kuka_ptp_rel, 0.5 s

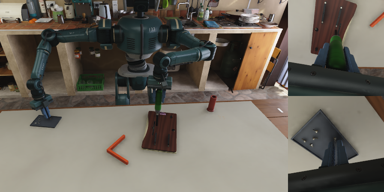R joints 96 90 -136 81 -73 47 109, 313 -580 785, 9 11 -99, -80 60 -1, 7. L joints 89 20 -86 86 -91 93 53, 491 55 997, 0 0 -100, -21 -98 0, 33. Torso joints 417. Base. Camera 1277 -111 1543, -83 10 -55, 10 99 2

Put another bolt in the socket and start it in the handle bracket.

R: PTP_REL {A1 -1.93, A2 -2.16, A3 -0.92, A4 -1.41, A5 2.59, A6 -2.13, A7 -3.74}
R: GRIP(8.6)
L: PTP_REL {A1 0.00, A2 -0.03, A3 -0.01, A4 -0.05, A5 0.00, A6 0.00, A7 -0.02}
L: GRIP(0.1)
